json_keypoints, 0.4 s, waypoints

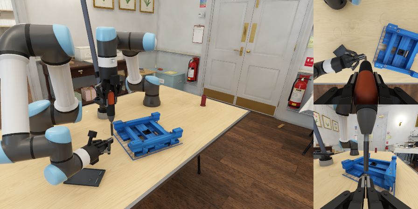R 429 -255 108, -26 96 -8, 97 26 0, 2. L 423 -230 308, 0 0 -100, 0 100 0, 36. Camera 1106 -685 624, -62 69 -38, 73 68 4
{"right": {"points": [459.8, -370.4, 117.3, 418.1, -257.7, 107.7, 439.4, -252.0, 107.8]}, "left": {"points": [422.5, -230.2, 428.5, 422.9, -201.5, 308.6, 423.0, -257.8, 308.4]}}

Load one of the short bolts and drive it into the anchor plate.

{"right": {"points": [459.8, -370.4, 117.4, 418.5, -257.6, 107.8, 438.9, -252.1, 107.9]}, "left": {"points": [423.2, -235.5, 430.5, 423.6, -224.5, 310.6, 423.7, -245.4, 310.5]}}
